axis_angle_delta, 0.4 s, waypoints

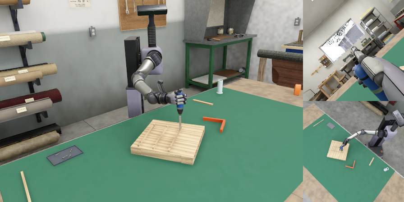R 301 -753 234, 98 17 13, 16 -99 5, 0, tips 58 79 66, 19 44 78, 4 37 75, -10 41 74. Base. Camera 250 -1897 654, -11 92 -37, 99 10 -4

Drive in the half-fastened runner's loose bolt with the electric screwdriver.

position: -0.1 -0.1 1.2; rotation: 0.70 0.61 -0.36 0.6; thumb: -0.4 0.2 0.0; index: 0.0 -0.3 -0.5; middle: 0.0 0.0 -0.7; ring: 0.0 -0.1 -0.4
base: 0.0 0.0 0.0
